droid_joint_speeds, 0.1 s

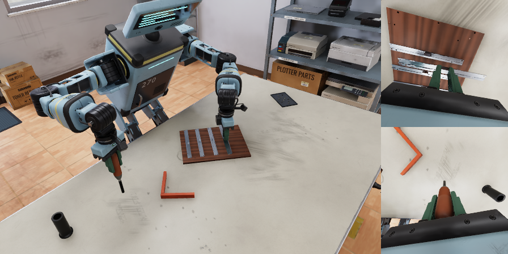R joints 144 75 -107 90 96 -96 -1, 481 -522 193, -1 0 -100, 26 -97 -1, 31. L joints 113 1 -87 59 82 -89 -73, 590 -17 69, 0 1 -100, 75 -66 -1, 17. Torso joints 360. Base. Camera 1175 -832 851, -57 57 -59, 74 68 -5

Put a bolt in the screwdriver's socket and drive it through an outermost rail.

[0.00, -0.02, 0.00, 0.00, 0.00, 0.00, 0.02, 1.00, 0.00, 0.01, 0.00, -0.01, 0.00, 0.01, -0.02, 1.00, 0.000, 0.017, 0.150, 0.00]
